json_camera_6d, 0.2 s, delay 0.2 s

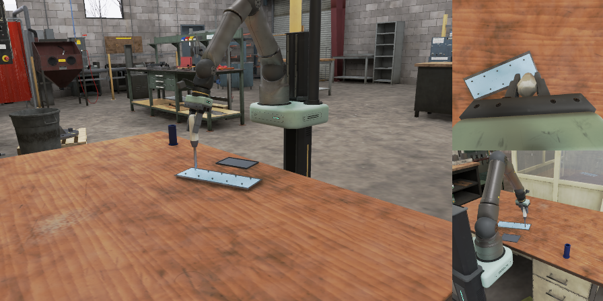R -124 -79 1387, -23 97 4, -65 -18 74, 30. Base. Camera 1209, -3 -97 -26
{"arm": {"position": [-0.124, -0.079, 1.387], "rotation": [-0.727, -0.143, -0.672, -0.649, -0.178, 0.740], "gripper": 0.030}, "base": [0.000, 0.000, 0.000]}

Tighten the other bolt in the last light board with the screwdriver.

{"arm": {"position": [-0.125, -0.081, 1.386], "rotation": [-0.727, -0.143, -0.672, -0.649, -0.179, 0.740], "gripper": 0.000}, "base": [0.000, 0.000, 0.000]}
